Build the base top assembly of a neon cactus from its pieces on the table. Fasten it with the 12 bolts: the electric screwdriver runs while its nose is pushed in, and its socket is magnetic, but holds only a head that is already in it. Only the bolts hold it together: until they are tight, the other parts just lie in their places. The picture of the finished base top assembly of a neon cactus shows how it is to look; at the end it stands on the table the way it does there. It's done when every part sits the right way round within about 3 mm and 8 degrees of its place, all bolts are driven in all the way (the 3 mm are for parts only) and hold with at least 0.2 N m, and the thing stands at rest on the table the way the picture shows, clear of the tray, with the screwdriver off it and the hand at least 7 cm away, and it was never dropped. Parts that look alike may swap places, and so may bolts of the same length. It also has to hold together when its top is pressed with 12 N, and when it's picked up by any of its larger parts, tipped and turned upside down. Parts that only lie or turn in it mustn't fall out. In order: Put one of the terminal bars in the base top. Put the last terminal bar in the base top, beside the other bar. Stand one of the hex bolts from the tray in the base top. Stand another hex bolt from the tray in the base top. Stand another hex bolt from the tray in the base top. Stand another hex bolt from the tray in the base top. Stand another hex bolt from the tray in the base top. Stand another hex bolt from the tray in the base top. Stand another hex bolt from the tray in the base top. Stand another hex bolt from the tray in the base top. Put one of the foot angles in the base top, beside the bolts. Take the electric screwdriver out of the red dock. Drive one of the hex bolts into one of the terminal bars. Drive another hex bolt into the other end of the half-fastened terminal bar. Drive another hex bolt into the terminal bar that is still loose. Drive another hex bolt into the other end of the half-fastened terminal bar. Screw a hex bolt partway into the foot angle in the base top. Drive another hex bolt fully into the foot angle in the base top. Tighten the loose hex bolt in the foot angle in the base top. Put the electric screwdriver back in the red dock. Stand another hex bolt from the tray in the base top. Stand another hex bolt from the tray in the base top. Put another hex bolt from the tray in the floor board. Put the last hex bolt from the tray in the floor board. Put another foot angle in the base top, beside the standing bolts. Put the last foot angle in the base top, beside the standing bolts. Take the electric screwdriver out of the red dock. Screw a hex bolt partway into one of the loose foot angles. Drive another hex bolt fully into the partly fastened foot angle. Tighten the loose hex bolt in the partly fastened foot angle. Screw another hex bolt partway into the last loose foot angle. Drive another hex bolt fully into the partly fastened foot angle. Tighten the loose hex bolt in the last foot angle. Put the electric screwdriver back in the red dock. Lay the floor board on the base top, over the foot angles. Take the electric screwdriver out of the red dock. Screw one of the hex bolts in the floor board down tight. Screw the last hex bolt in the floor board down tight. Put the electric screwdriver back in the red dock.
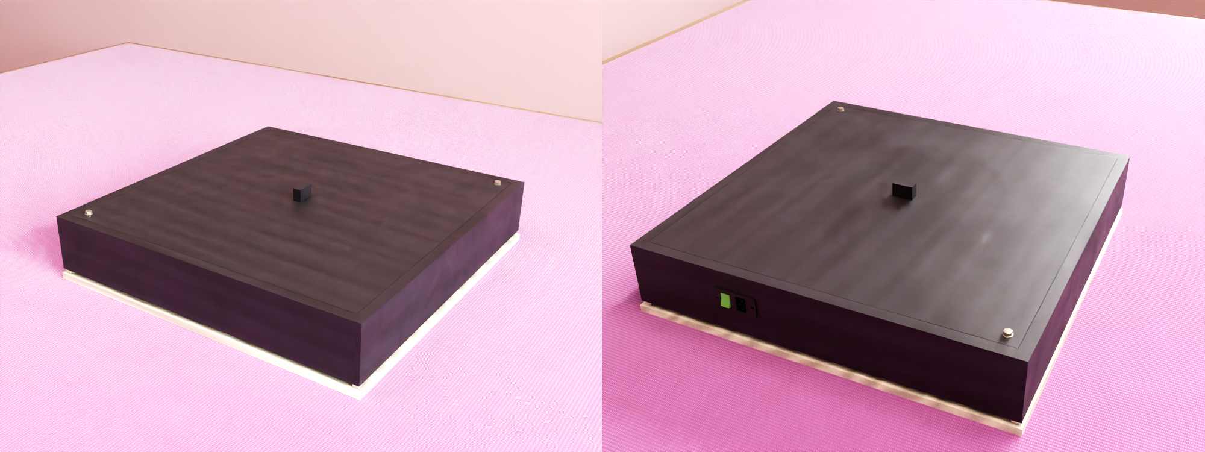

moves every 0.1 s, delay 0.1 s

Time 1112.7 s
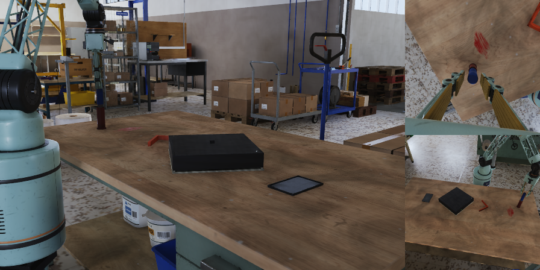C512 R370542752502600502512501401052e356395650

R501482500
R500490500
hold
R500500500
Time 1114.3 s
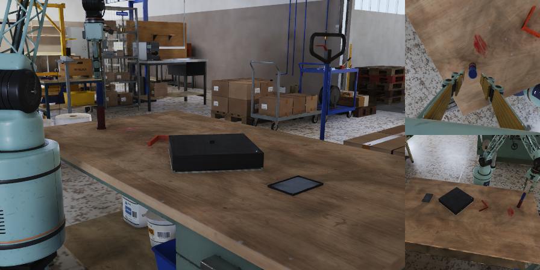C512 R370535752502600501512500401052e356394648

done
